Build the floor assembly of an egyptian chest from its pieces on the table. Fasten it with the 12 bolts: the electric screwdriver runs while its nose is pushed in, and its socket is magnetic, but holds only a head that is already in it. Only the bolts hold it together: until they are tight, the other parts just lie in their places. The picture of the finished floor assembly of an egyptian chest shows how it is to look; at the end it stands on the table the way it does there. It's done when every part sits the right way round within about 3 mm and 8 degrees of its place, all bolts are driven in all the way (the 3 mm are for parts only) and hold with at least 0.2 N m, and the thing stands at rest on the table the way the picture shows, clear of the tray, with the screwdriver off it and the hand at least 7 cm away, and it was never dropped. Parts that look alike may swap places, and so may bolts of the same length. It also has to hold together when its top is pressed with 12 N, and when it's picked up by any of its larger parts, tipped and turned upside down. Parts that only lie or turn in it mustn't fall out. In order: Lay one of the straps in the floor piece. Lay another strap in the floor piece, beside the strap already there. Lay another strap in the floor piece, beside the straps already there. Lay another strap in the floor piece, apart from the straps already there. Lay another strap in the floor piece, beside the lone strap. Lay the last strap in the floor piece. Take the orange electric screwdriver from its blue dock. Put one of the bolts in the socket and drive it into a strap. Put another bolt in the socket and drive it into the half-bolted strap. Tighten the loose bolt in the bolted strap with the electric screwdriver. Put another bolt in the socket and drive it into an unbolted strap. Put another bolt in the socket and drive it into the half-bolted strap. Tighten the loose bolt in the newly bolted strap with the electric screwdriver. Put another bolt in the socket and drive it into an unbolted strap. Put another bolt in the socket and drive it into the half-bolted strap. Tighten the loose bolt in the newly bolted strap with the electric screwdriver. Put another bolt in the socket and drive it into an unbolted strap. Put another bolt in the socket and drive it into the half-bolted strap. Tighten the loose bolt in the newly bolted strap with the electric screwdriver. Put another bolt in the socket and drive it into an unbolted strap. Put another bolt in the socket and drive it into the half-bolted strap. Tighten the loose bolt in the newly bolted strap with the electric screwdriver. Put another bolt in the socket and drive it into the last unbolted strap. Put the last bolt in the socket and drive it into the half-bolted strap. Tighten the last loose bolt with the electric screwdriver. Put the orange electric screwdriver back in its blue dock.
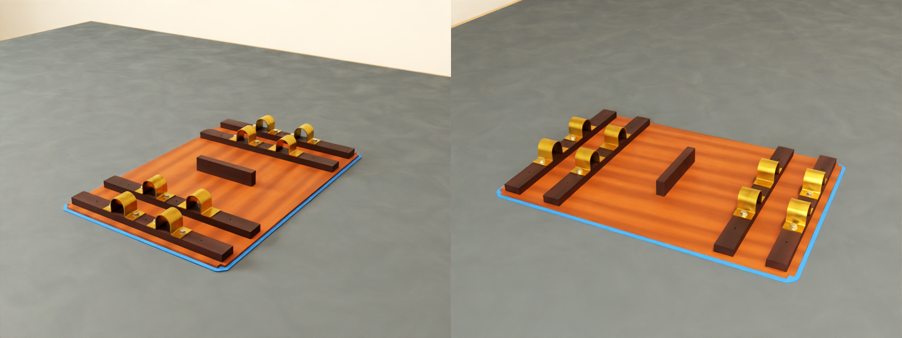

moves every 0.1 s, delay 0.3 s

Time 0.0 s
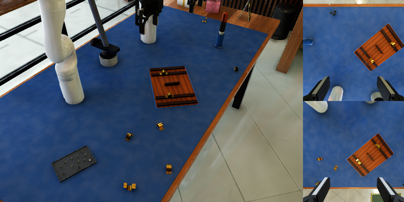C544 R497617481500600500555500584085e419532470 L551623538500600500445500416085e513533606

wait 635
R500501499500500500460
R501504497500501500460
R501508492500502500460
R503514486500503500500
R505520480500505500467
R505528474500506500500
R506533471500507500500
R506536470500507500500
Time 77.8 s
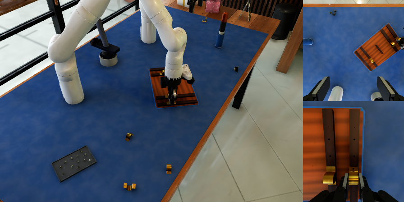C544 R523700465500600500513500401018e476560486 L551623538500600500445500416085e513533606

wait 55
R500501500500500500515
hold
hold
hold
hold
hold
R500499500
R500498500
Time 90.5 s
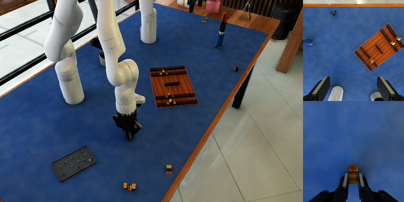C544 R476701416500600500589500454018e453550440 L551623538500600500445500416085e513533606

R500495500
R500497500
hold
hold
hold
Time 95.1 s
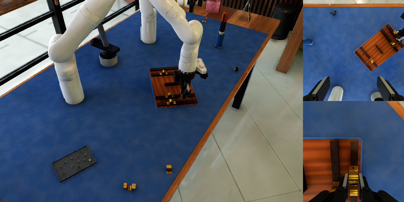C544 R537694467498600500513500401018e481565490 L551623538500600500445500416085e513533606

hold
hold
hold
hold
hold
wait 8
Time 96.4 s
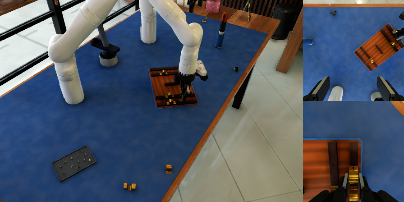C544 R537696467499600500513500401018e482566489 L551623538500600500445500416085e513533606

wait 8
R500501500
R500502500
R500504500
R501506500
R501507499
R500506499
R500503499500500499500
R500502499
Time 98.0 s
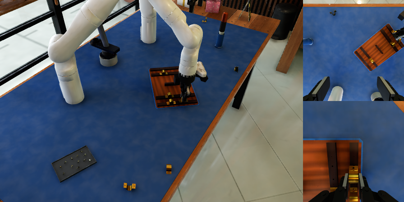C544 R538698467499600500513500401018e482567489 L551623538500600500445500416085e513533606

R500501499
hold
R500501500
hold
hold
hold
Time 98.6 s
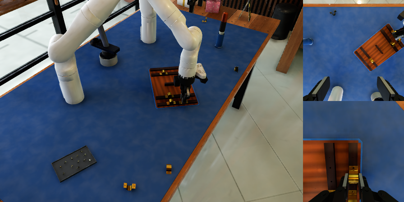C544 R538699466500600500513500401018e483567489 L551623538500600500445500416085e513533606

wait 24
R500501500500500500514
hold
hold
hold
hold
hold
hold
hold
hold
R500499500
R500497500
R499493500
R499489499500499500500
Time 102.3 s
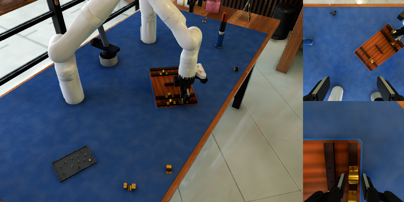C544 R538700466500600500513500401032e483568489 L551623538500600500445500416085e513533606

R498485495500497500500
R497483489500495501500
R495483479500491500500
R493485472500488500500
R490489464500485501500
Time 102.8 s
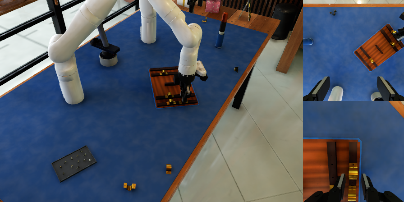C544 R537695466500600500515500401032e481565488 L551623538500600500445500416085e513533606

R490490460501482500500
R489491458501481500500e493494471
R488492458500481500500
R489494459500481500500
R490496457500481500500
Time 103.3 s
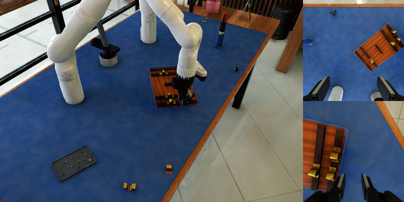C544 R533688450499600500538500407032e477560476 L551623538500600500445500416085e513533606

R490498458500481500500
R489500459500481500500
R489501457500481500500
R489501457500481500500
R488501458500482500500
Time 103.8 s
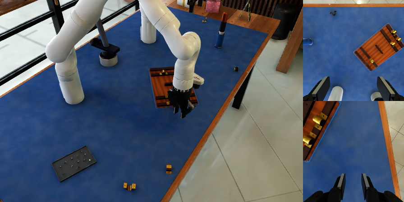C544 R528685428500600500568500426032e474558461 L551623538500600500445500416085e513533606

R487502458500482500500e495507472
R488503457500481500500
R490504456500481500500
R491505456500481500500
R492505458500482500500
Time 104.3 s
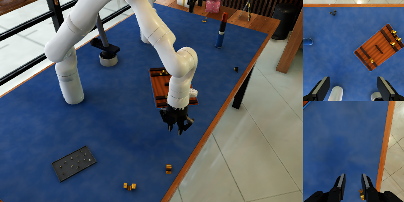C544 R522686405500600500589500454032e470561444 L551623538500600500445500416085e513533606

R491509464500485500500
R493511472500488500500
R496512481500491500500
R498510488500495500500
R499508494500498500500
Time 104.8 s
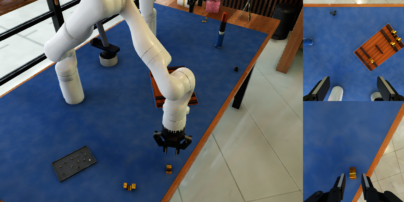C544 R517688383500600500599500485032e467567428 L551623538500600500445500416085e513533606

R499506497
hold
R500501500
hold
hold
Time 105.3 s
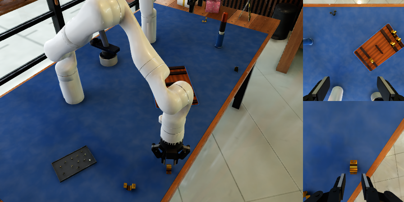C544 R516693377500600500600500495032e467572422 L551623538500600500445500416085e513533606

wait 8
R500502500
R500505500
R499510501
R499513502
R500514502
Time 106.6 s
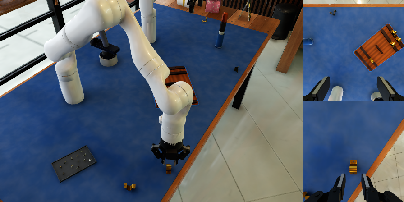C544 R516694377500600500600500494032e467572422 L551623538500600500445500416085e513533606

R501514500
R501511500
R500508500
R500504500
hold
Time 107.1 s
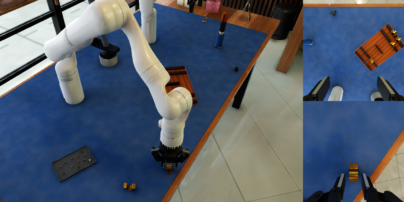C544 R516700378499600500600501494032e469574421 L551623538500600500445500416085e513533606

hold
R500499500500499500481
hold
hold
hold
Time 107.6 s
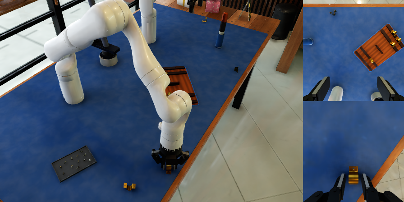C544 R516703378500600500600500494032e470576420 L551623538500600500445500416085e513533606

R500501500
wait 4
R500499500
R500496499
R500491499e500495505
R500487499
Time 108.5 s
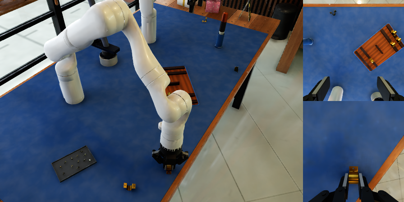C544 R516702378500600500600500495018e470576420 L551623538500600500445500416085e513533606

R500487500
R500490500
R501494500
hold
hold
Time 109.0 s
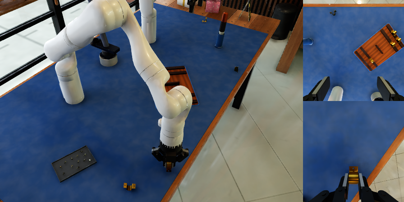C544 R516697377500600500600500495018e469573422 L551623538500600500445500416085e513533606

hold
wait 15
R500500501500501500500
R501499505500502500500
R503499511499504500500
R506498520499507500500
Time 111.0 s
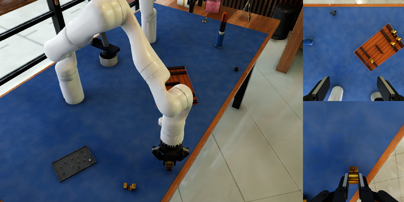C544 R516696377500600500600500495018e469573422 L551623538500600500445500416085e513533606

R506497528500511500500
R508496537500515500500
R509497543500518500500
R511497549500518500500
R510497549500519500500
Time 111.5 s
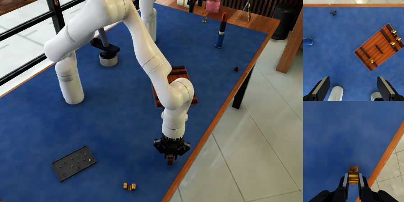C544 R518696385500600500599500484018e470570428 L551623538500600500445500416085e513533606

R511496550500519500500e510490539
R510497549500519501500
R511496549500519501500
R510497549500519501500
R511497550500518500500
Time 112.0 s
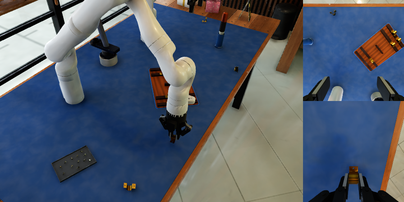C544 R523694410500600500588500452018e474564446 L551623538500600500445500416085e513533606

R510497548500518500500
R509497546500518500500
R509497545500518500500e503499537
R510496545500517500500
R509496544500517501500
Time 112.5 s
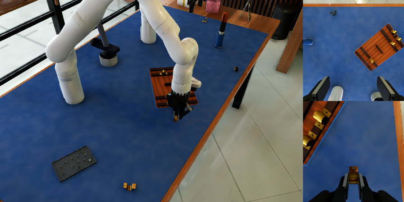C544 R528692436499600500566501425018e477561465 L551623538500600500445500416085e513533606

R509498544500517500500
R510499543500517500500
R509500541500516500500
R508501537500514500500
R506506529500511500500
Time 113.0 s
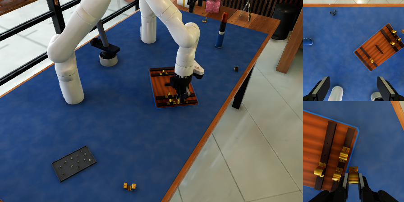C544 R533691460499600500539501408018e477561483 L551623538500600500445500416085e513533606

R504509521500508500500
R502510511500505500500
R501510506500502500500
R500509502
R500505501e503504504
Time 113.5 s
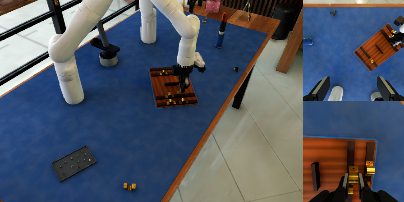C544 R536693477499600500516500401018e478563495 L551623538500600500445500416085e513533606

R500502500
R500501500
hold
hold
R500500500500501500500
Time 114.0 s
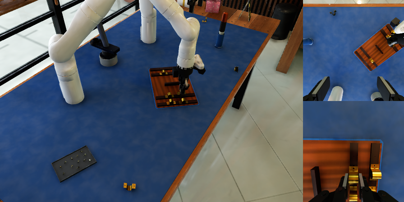C544 R536696478499600500514501401018e480566497 L551623538500600500445500416085e513533606

hold
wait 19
R500501500
R500503500
R500506500
R500507500
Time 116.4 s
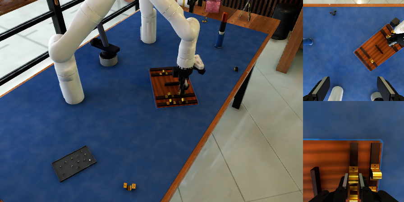C544 R536696478499600500513500401018e480566497 L551623538500600500445500416085e513533606

R500506500
R500504501499501499500
R500503501
R500502501500500500500
hold
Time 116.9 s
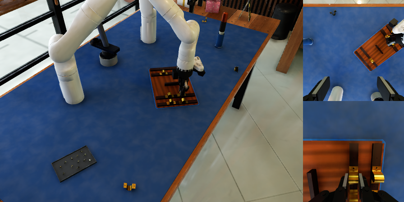C544 R536699478499600500513500401018e481567497 L551623538500600500445500416085e513533606

hold
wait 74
R500501500500500500514
R500501500500500500512
hold
hold
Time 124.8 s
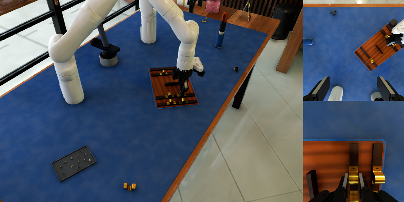C544 R536699479499600500513500401018e481567497 L551623538500600500445500416085e513533606

hold
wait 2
R500498500
R500496499
R500492499
R499489497
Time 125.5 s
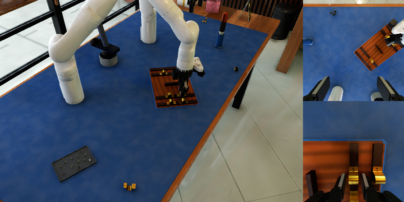C544 R536700479499600500513500401030e481567497 L551623538500600500445500416085e513533606

R496485493
R492483485500500500504
R488484475500501500500
R484487467
R479490459500501501500
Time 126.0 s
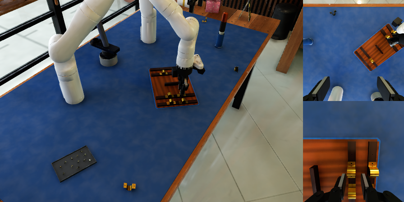C544 R535694477499600500513500401030e479565497 L551623538500600500445500416085e513533606

R477491455500502500500
R475492452e490489476
R474493452500502500500
R475494452
R476496452500501500500
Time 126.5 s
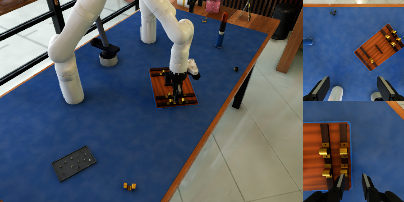C544 R525688457499600500510500401034e473557486 L551623538500600500445500416085e513533606

R476496453500501500500
R476494453500502500500
R476495453500502500500e495499476
R476497453500502501500
R476499453
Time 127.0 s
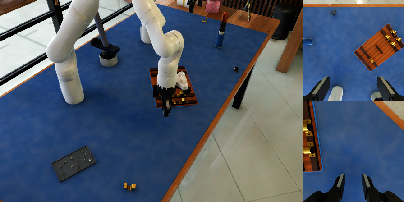C544 R513685431500600500508500400034e469553471 L551623538500600500445500416085e513533606

R477499453500502500500
R477499453
R478498452500501500500
R478500452500502500500
R478502454e498509471
